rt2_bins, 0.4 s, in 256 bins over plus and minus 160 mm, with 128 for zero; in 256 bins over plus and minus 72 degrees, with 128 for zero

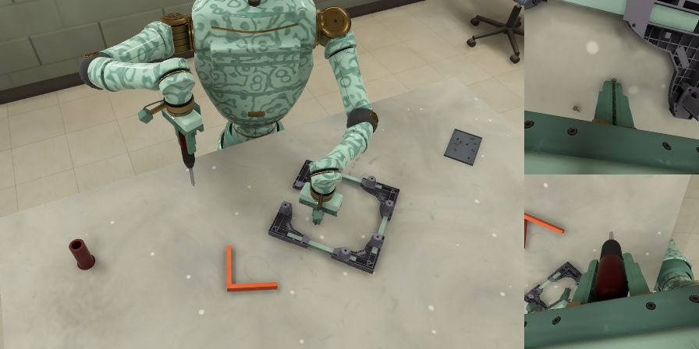R 521 -199 282, 0 0 -100, -80 -60 0, 32. L 585 153 12, 0 -1 -100, -50 -87 1, 2. Base. Camera 1340 -66 1086, -66 5 -75, 7 100 0

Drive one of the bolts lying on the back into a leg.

0 128 128 128 128 128 128 255 128 128 135 128 128 128 254 128 128 128
